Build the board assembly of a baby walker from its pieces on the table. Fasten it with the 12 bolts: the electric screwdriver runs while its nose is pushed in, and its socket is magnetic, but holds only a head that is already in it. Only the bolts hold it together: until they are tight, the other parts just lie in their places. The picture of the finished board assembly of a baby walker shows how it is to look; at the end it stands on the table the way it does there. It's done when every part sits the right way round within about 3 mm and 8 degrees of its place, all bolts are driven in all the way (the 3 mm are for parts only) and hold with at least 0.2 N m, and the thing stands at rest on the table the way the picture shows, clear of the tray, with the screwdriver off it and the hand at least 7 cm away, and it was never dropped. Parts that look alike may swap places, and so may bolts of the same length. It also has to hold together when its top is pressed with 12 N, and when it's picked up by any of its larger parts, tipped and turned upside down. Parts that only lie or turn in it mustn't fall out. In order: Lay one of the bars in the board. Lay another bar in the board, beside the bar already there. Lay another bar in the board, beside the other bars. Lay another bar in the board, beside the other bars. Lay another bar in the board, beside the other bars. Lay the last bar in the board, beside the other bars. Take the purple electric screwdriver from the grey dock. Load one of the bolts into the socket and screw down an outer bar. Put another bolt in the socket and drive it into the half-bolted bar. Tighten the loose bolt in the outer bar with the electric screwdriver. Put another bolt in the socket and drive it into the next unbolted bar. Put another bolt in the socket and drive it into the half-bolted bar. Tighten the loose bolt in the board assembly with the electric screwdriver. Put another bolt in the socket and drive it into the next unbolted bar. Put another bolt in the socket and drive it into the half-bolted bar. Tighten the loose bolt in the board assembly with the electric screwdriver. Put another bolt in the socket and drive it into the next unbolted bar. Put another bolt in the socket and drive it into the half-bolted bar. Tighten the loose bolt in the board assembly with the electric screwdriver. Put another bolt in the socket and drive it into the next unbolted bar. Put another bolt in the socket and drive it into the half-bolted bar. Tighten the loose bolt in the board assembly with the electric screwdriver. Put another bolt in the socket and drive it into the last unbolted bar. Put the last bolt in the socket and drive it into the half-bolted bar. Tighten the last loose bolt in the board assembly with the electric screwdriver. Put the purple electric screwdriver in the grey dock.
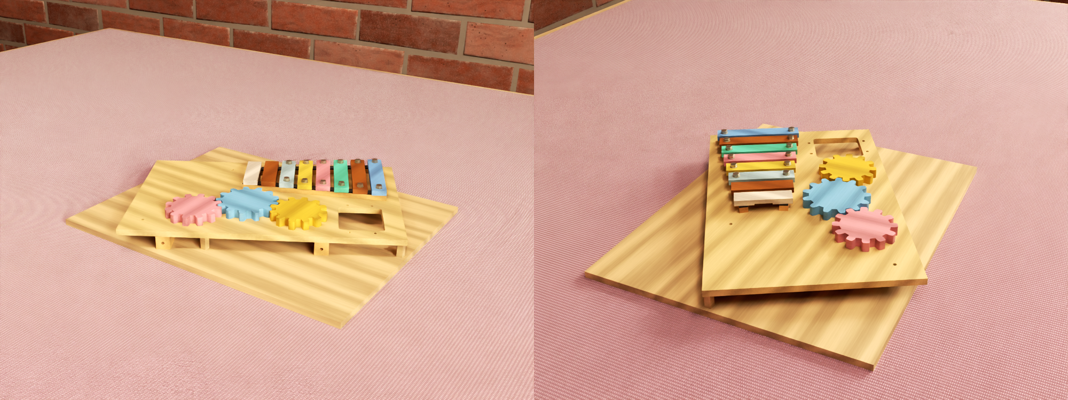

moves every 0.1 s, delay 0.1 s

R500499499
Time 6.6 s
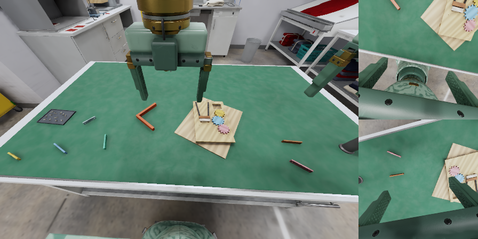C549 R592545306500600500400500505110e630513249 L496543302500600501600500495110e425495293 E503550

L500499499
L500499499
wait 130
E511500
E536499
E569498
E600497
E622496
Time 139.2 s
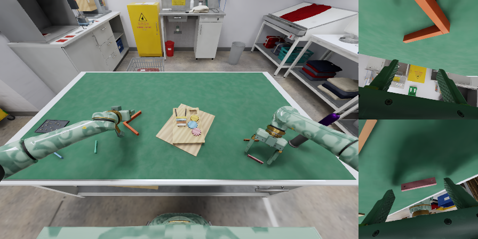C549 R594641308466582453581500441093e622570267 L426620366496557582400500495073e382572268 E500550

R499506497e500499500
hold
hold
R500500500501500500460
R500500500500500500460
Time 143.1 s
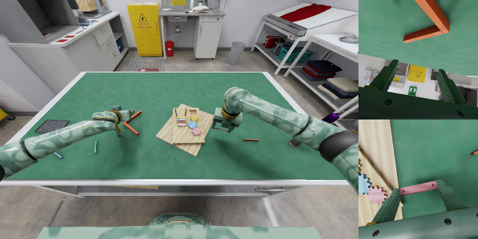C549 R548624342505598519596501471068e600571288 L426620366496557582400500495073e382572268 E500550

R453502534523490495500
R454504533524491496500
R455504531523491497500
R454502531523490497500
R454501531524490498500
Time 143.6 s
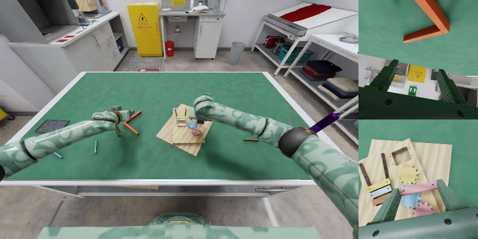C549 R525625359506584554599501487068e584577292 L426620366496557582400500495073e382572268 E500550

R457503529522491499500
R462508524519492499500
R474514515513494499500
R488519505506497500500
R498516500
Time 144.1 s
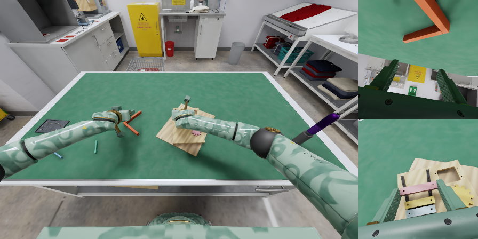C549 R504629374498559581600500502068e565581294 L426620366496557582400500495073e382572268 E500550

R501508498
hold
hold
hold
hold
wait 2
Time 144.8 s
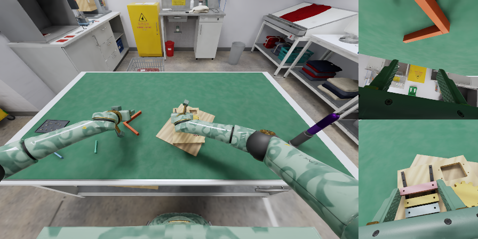C549 R504633374498558581600501502068e565582293 L426620366496557582400500495073e382572268 E500550

hold
R500500500
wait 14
R500500499
R500504499
R500508499500499500500
R500507500
R500504500
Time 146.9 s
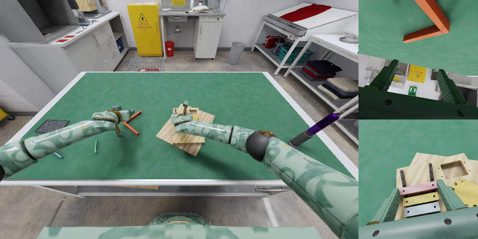C549 R503635373497558581600501503068e564583293 L426620366496557582400500495073e382572268 E500550

R499502499
hold
hold
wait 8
R500500500500500500514
R500500500500500500509
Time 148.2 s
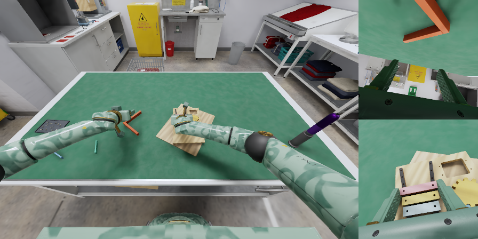C549 R503636374497558581600500503068e564583293 L426620366496557582400500495073e382572268 E500550

hold
hold
hold
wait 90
R500498499
R500490499 L496500495496494499500
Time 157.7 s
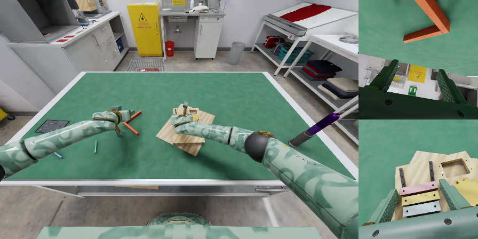C549 R503636374497558581600500503077e564583293 L426620366496557582400500495073e382572268 E500550

R501479498 L490501489491487497500
R502472497e512490506 L485502484486480495500
R505469497 L481504479482475494506
R516472498 L480505476479472493500
R529478498 L479506474479471491512
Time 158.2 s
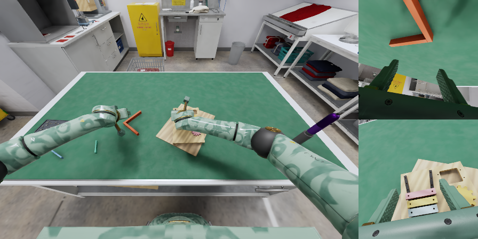C549 R505623372497558581600501503077e572578295 L419622358478576562407503463079e384571271 E500550

R540484500 L480506474480470488500
R546489501 L482507474481469486507
R548493501 L483508474483469484500
R549496500 L483508474485469481500
R550497499 L484508475488469479500
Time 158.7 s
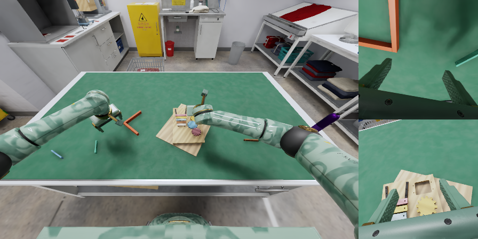C549 R528616372497558581600501503077e593574290 L409626344479596518443503418096e383569272 E500550

R551497498 L486509475490468478500
R551500498 L487510476493468477500
R550504498 L486510478496469476504
R548507498 L486510480498470476500
R547508499 L486511482501470477500
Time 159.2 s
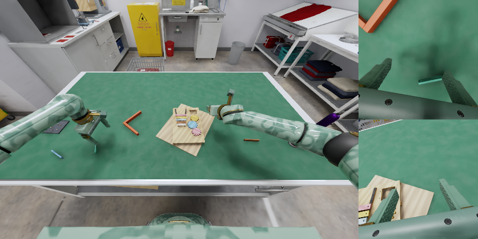C549 R556617371497558581600501503077e612568280 L401632331518598503501503400100e374566258 E500550

R540507500 L487509486502475481497
R530505500 L490506490502482486500
R516503500 L495503495501490492500
R506501500
hold
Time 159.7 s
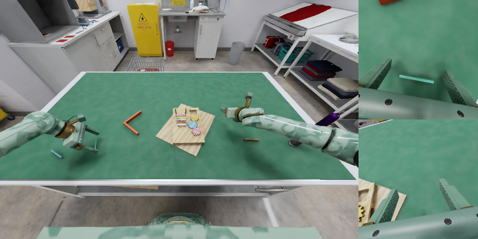C549 R572620372497558581600501503077e618566274 L396636326540590515535500406097e369564249 E500550

L500500499500500500500
hold
hold
L500500500
hold
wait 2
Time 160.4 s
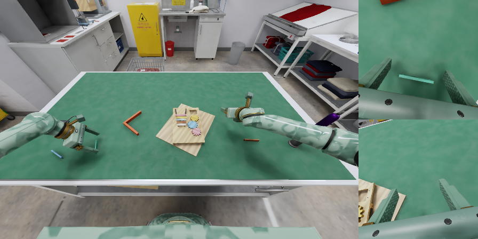C549 R572620372497558581600501503077e618566274 L396636326541590516536500407097e369564249 E500550

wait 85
L501493500499500504500
L504483502496500510500
L507474504493500517500
L507468506491500523500
L505471506492500522500
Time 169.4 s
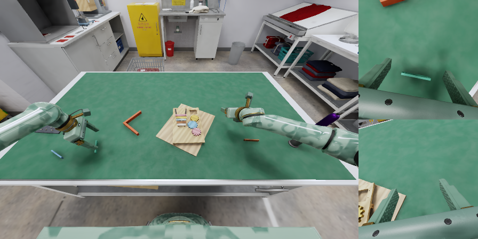C549 R572620372497558581600500503077e618566274 L399626328518598507536500407097e370561255 E500550

L503478506494500518500
L502487504496500512500
hold
L500498500499500501500
hold
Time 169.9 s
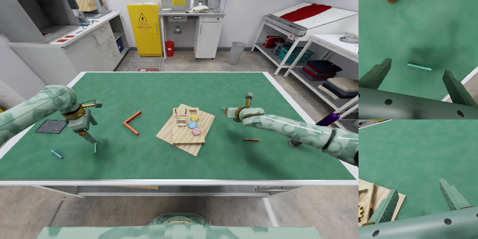C549 R572620372497558581600501503077e618566274 L399619330500600501536501407097e373561262 E500550

hold
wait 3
B500502500
B500507500
B500515500
B500525500
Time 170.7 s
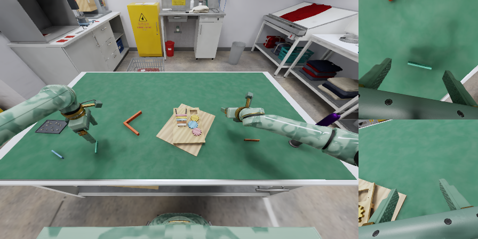C549 R572620372497558581600501503077e618566274 L399619330500600501536501407097e373561262 E500550

B500533500
B500539500
B499546500
B499551500
B500554500
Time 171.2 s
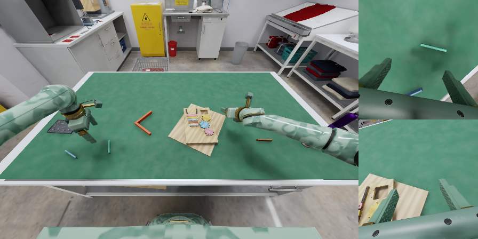C549 R572620372497558581600501503077e615566274 L399619329499600501536501407097e370561262 E500550

B500556500
L501500500 B499557500
B499557500
B500554500
B500550500
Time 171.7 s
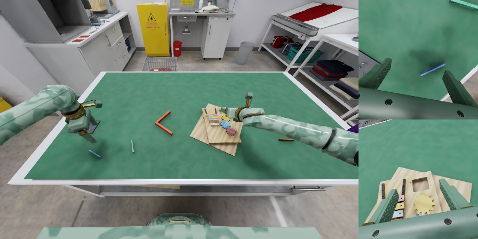C549 R572620372497558581600501503077e618566274 L400619330500600501536501407097e373561262 E500550

B500546501
B500539501
B499532500
B499525500
B500516500
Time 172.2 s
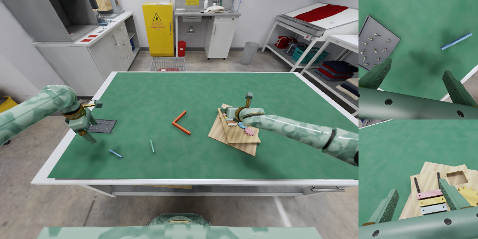C549 R572620371497558581600500503077e619566274 L400619330500600501536501407097e374561262 E500550

hold
hold
hold
hold
hold
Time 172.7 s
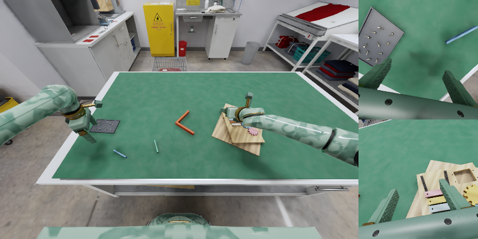C549 R572620372497558581600501503077e618566274 L399619330500600501536501407097e373561262 E500550

hold
hold
hold
hold
hold
hold
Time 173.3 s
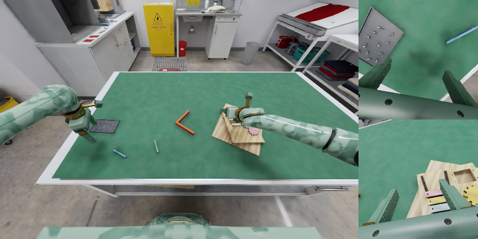C549 R572620372497558581600501503077e618566274 L400619330500600501536501407097e373561262 E500550

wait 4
R494500497497502501500
R484502492491507501500
R473504486484512502500
R463506479478515503500
R456506475474517504505
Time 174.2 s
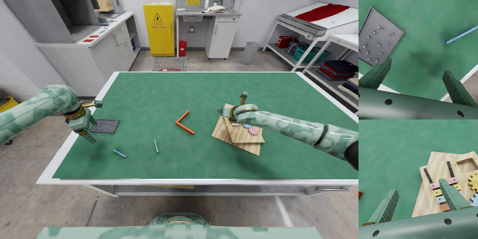C549 R565621368504568573600502493077e614566279 L400619330500600501536501407097e373561262 E500550

R453505473473518505500
R451505472474518507508
R450505472475518509500
R450506472475518511506
R449506473476518512500
